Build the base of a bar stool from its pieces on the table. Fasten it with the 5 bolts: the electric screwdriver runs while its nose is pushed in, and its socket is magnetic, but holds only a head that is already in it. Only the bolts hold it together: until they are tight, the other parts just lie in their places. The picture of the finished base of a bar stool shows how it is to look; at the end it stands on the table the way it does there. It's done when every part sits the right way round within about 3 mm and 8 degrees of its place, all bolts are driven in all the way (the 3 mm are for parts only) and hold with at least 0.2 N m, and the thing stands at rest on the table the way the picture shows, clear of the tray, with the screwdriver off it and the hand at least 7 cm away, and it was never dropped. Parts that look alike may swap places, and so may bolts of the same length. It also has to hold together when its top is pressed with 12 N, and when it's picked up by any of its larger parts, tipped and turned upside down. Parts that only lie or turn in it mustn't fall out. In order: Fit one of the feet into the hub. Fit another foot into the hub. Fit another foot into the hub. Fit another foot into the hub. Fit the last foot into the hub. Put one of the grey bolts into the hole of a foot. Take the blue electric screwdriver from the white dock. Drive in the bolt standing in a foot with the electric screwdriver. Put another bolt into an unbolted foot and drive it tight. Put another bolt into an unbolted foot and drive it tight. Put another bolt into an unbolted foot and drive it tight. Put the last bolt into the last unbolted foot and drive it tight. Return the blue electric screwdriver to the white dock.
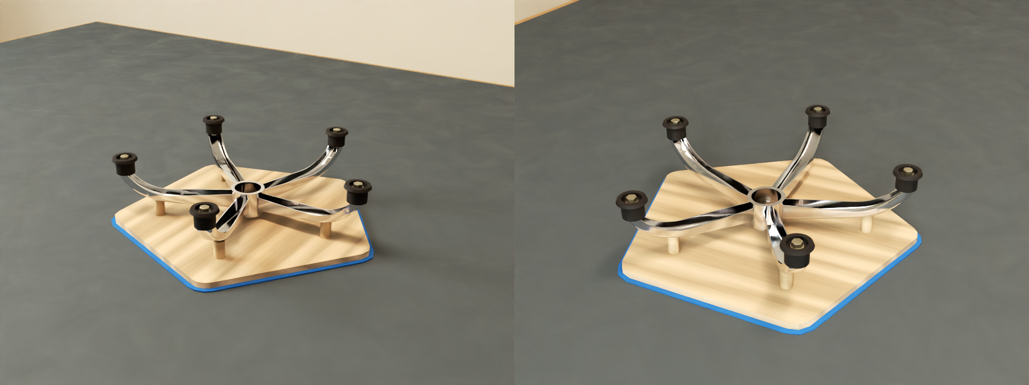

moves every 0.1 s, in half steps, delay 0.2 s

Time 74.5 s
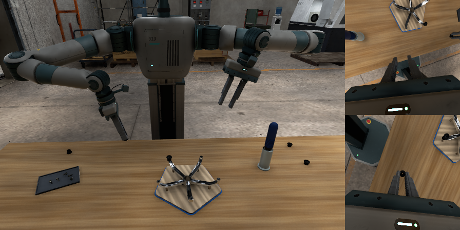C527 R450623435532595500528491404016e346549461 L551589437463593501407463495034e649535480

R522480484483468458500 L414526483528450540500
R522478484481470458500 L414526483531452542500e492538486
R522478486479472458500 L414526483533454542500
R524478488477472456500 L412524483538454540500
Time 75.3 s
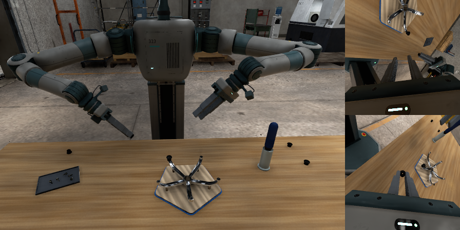C527 R457616430572569501546453424016e338555476 L522598431426567500449444434034e645548474

R518476486471480458500e500544520 L416520485548468541500
R516476486469482458500 L418520483548470541500
R516474486467484458500 L420520483550474541500
R516474488467486458500 L420520483552476541500
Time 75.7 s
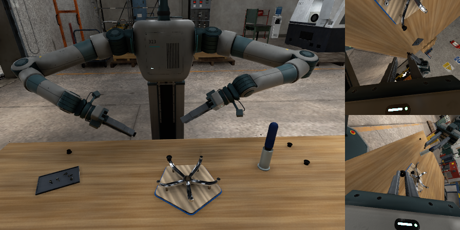C527 R460613428586550502540432439016e337562480 L508602429413549500476456413034e640559469

R518476490466488460500 L422520485552480539500
R520478490468492462500 L426518489550482537500
R522480492472494466500 L434512491544486533500
R524482494474496470500e530578514 L442508495540490530500
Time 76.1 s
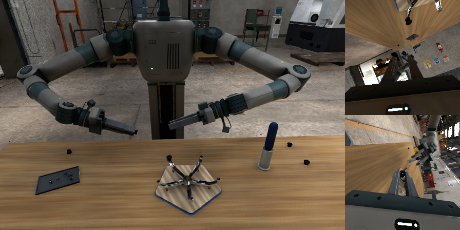C527 R462609425596529502527414456016e340572483 L495605426404528499495481402034e632575467

R528486496478496474500e534584516 L450500497534494526500
R532490500480498476500 L456498499532494522500
R534492502482498478500e540580514 L462494498528496520500
R534492502484500480500 L464494500526496520500
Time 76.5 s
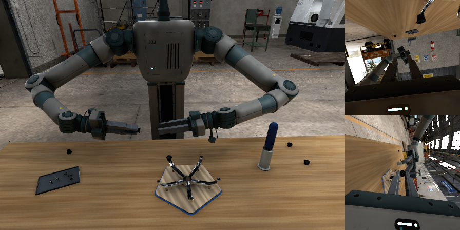C527 R466606424599512501512406469016e344585485 L485607425401512499502503400034e625589468

R528494502486500486500e536562510 L472494500522498516500
R522496502490500490500 L478494502516498512500
R514496502494500494500 L488494502510500508500
hold
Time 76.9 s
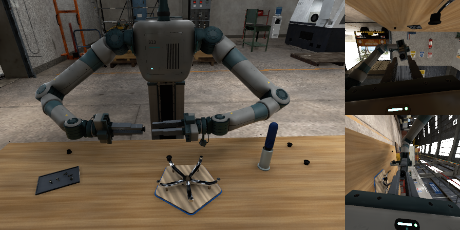C527 R471606424600502501502403478016e350595488 L479606424400502498502518402034e619597469

hold
hold
hold
hold
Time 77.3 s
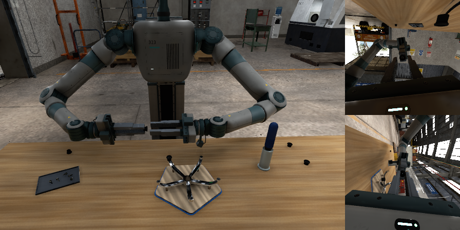C527 R473605424600500501500402479016e351596488 L478606424400499498502521402034e618599469

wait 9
L500500502500500500496
L492500502
L480500502
L472498502
L472498502
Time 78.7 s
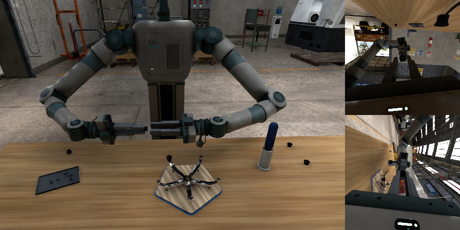C527 R473605424600500501500402479016e351596488 L478606424400499498502521402030e618599469

L482496500
hold
hold
hold
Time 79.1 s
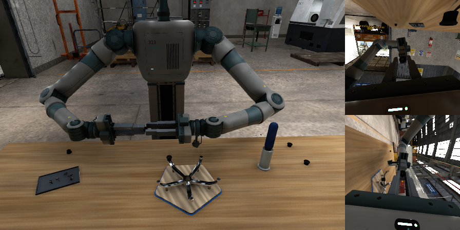C527 R473605424600500501500402479016e351596488 L473606424400499498502521402030e615599466

L500498504500500500480
hold
hold
hold
hold
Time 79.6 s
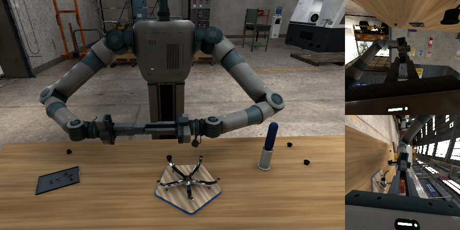C527 R473605424600500501500402479016e351596488 L473606424400499498502521402022e615599466

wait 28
R500498502500500500515
R500498502500500500512
hold
R486498502e502506508
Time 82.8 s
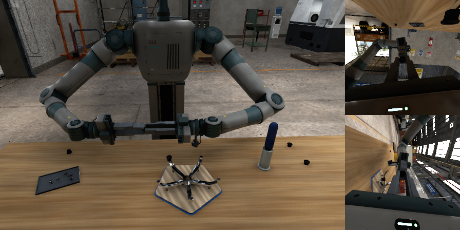C527 R473605424600500501500402479030e351596488 L473606424400499498502521402022e615599466

R464498502e498508522
R444484495498498504500e494504524 L506486508498500504500
R432462485494492510500e494496510 L512468522494500510500
R442432473490486520500e494476474 L524440538488498520500
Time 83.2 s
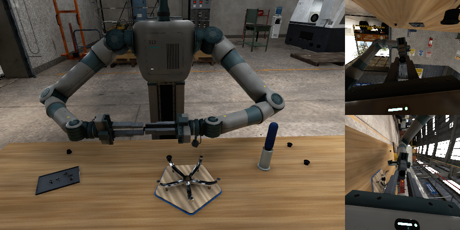C527 R469605424600500501500402479028e350597491 L473606424400499498502521402022e615599467

R464406466486482526503 L535416552484498532500
R502394468484480530500 L545396557477496542500e503568594
R540394476484480528495 L553382551473496552500
R574408491486480524500 L560372541469492560500
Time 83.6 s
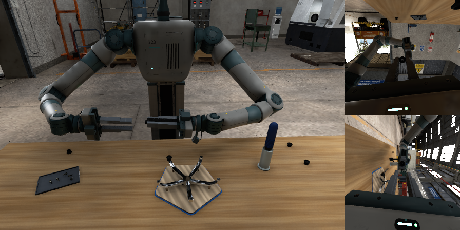C527 R461592419599513510514402487031e349591484 L478594431401485498500513401022e617605477

R598422501486484520500 L566366533467490568500
R612432511488486516500e557468393 L572364529469484570500e413602603
R620436515488488516500 L574364527469480572500
R622436518488488514500 L574362527471478572500
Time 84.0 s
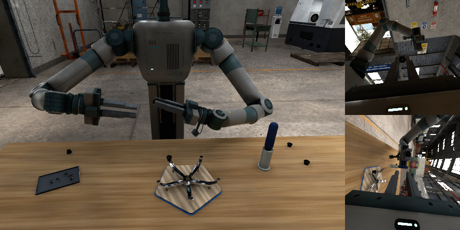C527 R472580418595525518526404495026e356584465 L486576437409457499502498400021e610620493

R620436515488486514500 L576364523473476574500e365582562
R618436515488486514500 L576368521475474570500
R618434513488486514500 L574374521479474566500
R618434513488488516500 L566390519483474558500
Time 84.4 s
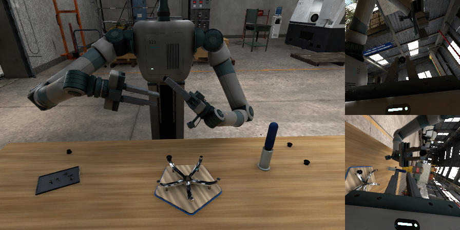C527 R495568420591535524535406505026e369578447 L499551441436423499520485403021e591634505

R620434513488488514500 L556408515487478550500
R618434513488486514500e615420411 L542430511492482540500
R618436511488486514500 L530450508494488528500
R616438511488486514500 L518468506498492518500
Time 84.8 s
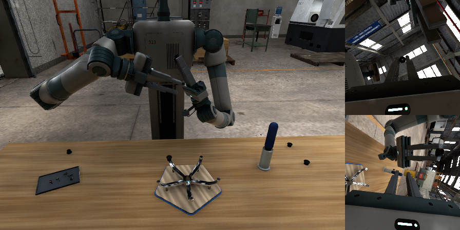C527 R512559422586543527541410513026e387567431 L508536443459409499536485408021e569640508

R616440513488486514500
R612440513488488512500 L504492504
R602444515488488512500
R584458523488490510500
